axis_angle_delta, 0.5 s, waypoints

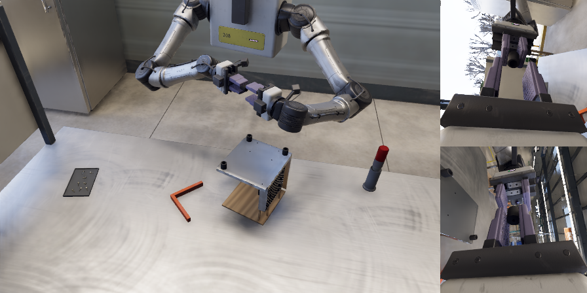R 454 167 380, 41 91 -1, 0 1 100, 19. L 476 214 380, -42 -91 0, 0 0 -100, 34. Base. Camera 1382 562 960, -68 -35 -64, -45 89 -1

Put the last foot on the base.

right position: 0.0 0.0 0.0; gripper: 0.0
left position: -0.9 -2.2 0.0; rotation: -0.46 -0.88 0.07 0.1
base: 0.0 0.0 0.0
